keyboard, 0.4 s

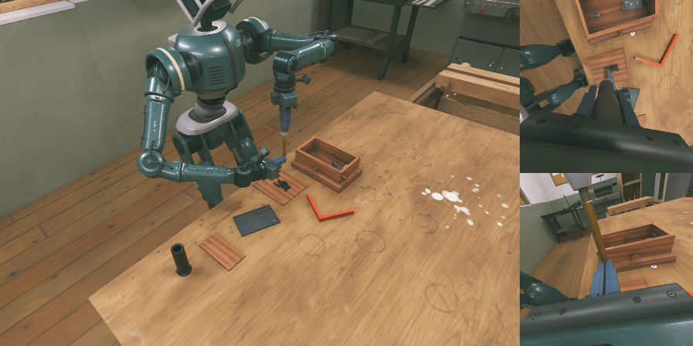R 51 781 999, 68 22 70, 71 0 -70, 1. L 59 616 1007, -1 100 0, 29 0 -96, 35. Base. Camera 905, -3 65 76, 100 5 0

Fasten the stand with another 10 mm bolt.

R> x1 L> r4 x35
